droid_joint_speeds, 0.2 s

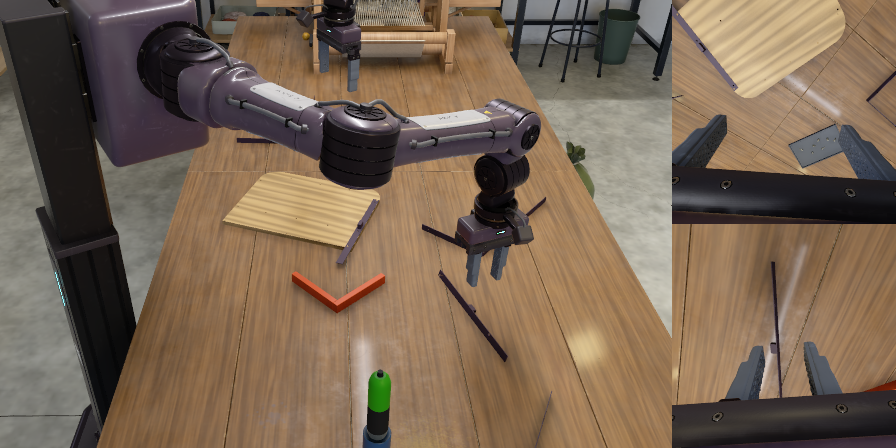R joints 86 73 -97 82 -79 1 17, 460 -485 893, 0 1 -100, -99 14 0, 38. L joints 113 22 -106 91 -83 21 157, 504 84 1043, -1 1 -100, 0 100 1, 110. Torso joints 741. Base. Camera -245 -1170 1655, 42 71 -57, 86 -51 0

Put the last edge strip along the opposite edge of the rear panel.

[-0.03, 0.01, 0.02, -0.32, 0.01, 0.09, -0.10, 0.61, 0.00, 0.00, 0.00, 0.00, 0.00, 0.00, 0.00, 0.00, 0.000, 0.000, 0.000, 0.00]
